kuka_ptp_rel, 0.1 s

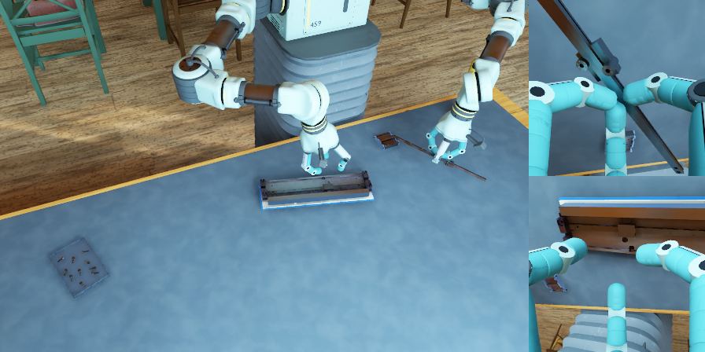R joints 81 47 -81 102 -115 95 -16, 500 -186 139, 1 30 -95, -75 -63 -21, 46, tips 0 -37 145, 24 14 144, -24 14 144. L joints 100 31 -122 90 -91 64 -19, 541 148 78, 1 -18 -98, 59 -79 15, 5, tips 0 14 131, 7 -5 129, -7 -5 129. Torso joints 326. Base. Camera 1216 -636 986, -63 24 -73, 36 93 0

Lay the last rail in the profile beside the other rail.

R: PTP_REL {A1 -1.16, A2 -1.98, A3 0.94, A4 -1.15, A5 1.48, A6 -2.63, A7 -4.81}
R: GRIP(73.4)
L: PTP_REL {A1 -1.22, A2 0.46, A3 2.07, A4 1.62, A5 0.57, A6 -2.32, A7 -3.58}
L: GRIP(0.0)
